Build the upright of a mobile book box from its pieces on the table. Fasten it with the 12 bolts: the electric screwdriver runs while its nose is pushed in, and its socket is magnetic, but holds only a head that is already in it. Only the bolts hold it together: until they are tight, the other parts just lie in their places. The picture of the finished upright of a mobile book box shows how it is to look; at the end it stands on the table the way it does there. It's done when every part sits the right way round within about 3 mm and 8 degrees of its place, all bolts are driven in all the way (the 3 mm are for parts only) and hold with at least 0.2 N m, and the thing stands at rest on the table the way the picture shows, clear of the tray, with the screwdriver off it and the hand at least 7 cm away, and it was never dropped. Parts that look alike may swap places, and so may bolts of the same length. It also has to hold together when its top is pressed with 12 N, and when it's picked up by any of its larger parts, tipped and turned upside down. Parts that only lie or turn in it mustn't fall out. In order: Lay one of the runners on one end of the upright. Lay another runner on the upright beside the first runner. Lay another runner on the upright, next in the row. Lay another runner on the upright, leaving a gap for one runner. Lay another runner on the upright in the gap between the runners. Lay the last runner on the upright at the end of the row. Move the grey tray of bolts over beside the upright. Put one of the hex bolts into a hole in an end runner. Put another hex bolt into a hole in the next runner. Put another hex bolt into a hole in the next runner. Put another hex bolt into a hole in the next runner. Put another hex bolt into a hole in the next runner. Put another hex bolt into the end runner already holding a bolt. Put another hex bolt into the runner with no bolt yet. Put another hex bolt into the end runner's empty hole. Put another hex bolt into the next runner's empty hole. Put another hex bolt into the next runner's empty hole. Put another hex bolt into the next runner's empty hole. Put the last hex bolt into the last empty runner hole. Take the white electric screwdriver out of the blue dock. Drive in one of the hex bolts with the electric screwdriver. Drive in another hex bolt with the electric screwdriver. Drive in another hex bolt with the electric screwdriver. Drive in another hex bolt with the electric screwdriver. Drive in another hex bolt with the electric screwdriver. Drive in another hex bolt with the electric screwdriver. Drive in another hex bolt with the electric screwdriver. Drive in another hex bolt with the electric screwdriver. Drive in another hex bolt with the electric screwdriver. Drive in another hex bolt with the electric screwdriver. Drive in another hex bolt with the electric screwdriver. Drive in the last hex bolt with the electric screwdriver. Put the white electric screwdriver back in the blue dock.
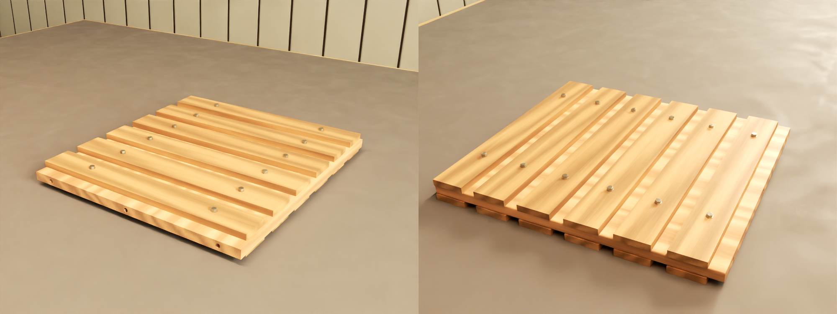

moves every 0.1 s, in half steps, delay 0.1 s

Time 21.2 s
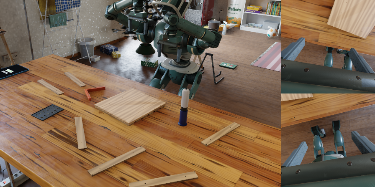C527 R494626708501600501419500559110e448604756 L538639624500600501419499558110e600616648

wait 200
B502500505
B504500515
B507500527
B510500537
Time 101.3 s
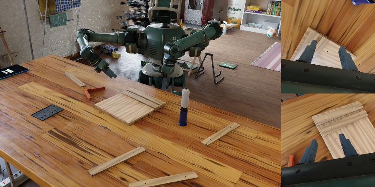C527 R461679648568573504545463419054e405636719 L536674605490599492470489405056e600605650

L588500458498474508500
L588500458500476508500
L588500458500476508500e556508512
L590502456500476508500
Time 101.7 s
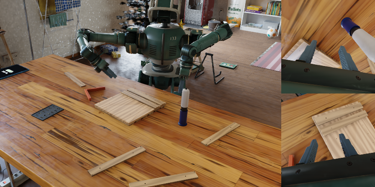C527 R461679648568573504545463419054e405636719 L555673596485598489489487401056e615607653

L590500456498476510500e558526510
L590500456500474510500
L592500456500474508500
L592498458500476508500
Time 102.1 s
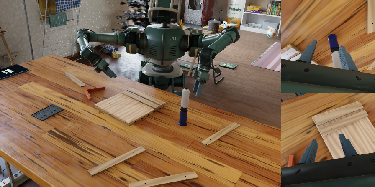C527 R461679648568573504545463419054e405636719 L575673586481597485509486401056e627612655

L592500458500476510500
L590500458502476510500
L588504456502474510500
L586512456501474512500
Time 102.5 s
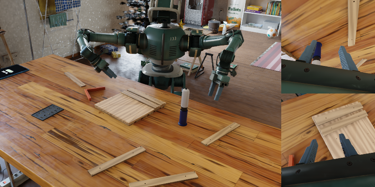C527 R461679648568573504545463419054e405636719 L597674576476595481531489405056e635618657

L582528459501472514500
L574546465501468514500
L559566471501466514500
L545580476503468516500
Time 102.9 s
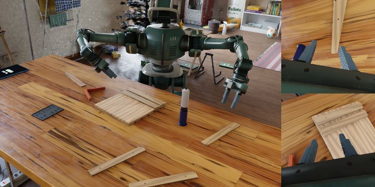C527 R461679648568573504545463419054e405636719 L612681569471593477550494413056e637625655

L533582481503474514500
L523574487502482508500
L510558494500490504500
L504540498500494502500
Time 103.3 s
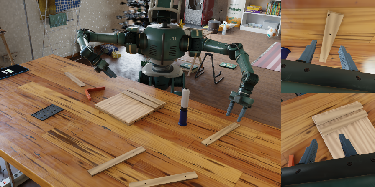C527 R461679648568573504545463419054e405636719 L618698565468591474564501423056e638635653

L502522500e498504498
hold
hold
hold
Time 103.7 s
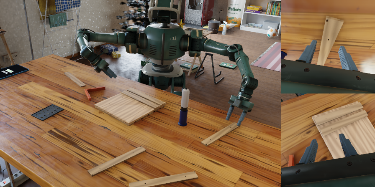C527 R461679648568573504545463419054e405636719 L619702565468591473565501424056e638637653

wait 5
L500510502
L500526502
L500534502
L498530500
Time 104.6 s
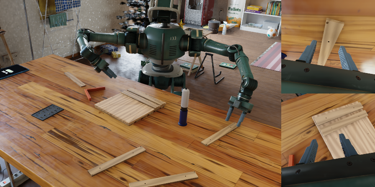C527 R461679648568573504545463419054e405636719 L619705566468591473565501424056e638638653

L498522500
hold
hold
L500500500500500500460
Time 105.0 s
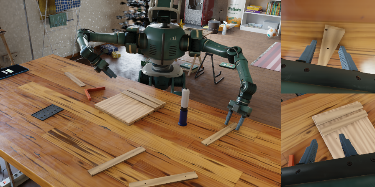C527 R461679648568573504545463419054e405636719 L619709565468591473565501424056e637641653

L502500500500500500460
L500502500500500500460
L500500500500500500460
L500500500500500500464
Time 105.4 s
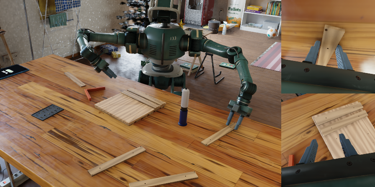C527 R461679648568573504545463419054e405636719 L619709565468591473565501424036e637641653

hold
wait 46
L500492500
L500476500
L500452502500502502500
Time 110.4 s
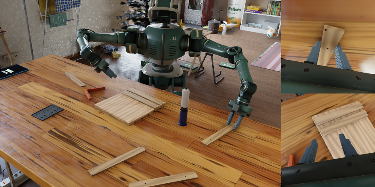C527 R461679648568573504545463419054e405636719 L619708565468591473565501424035e637641653

L496428504500506504500
L492412506500512510500
L484404507499520516500
L478402511497524520500
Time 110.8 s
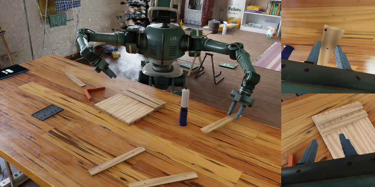C527 R461679648568573504545463419054e405636719 L618692566461589475560504420035e639635654

L469402517495528524500
R506498496500500498505 L459406524495532528500
R522494491500502492500 L441418533493536534500e504488504
R543490482501504486497 L424434543488538540500
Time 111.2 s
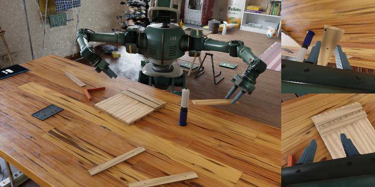C527 R463678647570571504544462419059e405635718 L608669572437576484535510407035e639631655

R565484475499506478500 L416456552486540541500
R581480467499508472500 L411476558486538541500
R588476464499508470500 L407484560484534543500
R592474462499508468500 L409488562482532545500e525534519
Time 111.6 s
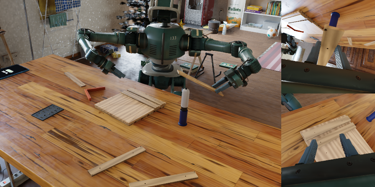C527 R477675642581559501534456417056e406634713 L591662582417555496509506401035e644634658

R594472460501508468500 L411490562480530545500
R594472458501508468500e518500445 L413490560480526545500
R592470458499508468500 L415492558480524547500
R590472458499508468500 L417498556480522549500
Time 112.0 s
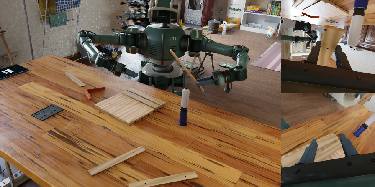C527 R497669633592539497518450415056e409634701 L572659595404525509488490401035e648641661

R588476458501508468500 L422506555478520551500
R588474460501508468500 L432514553476518553500
R588474460499508468500 L446530544478516555500
R586476464499508470500 L454542534480512553500
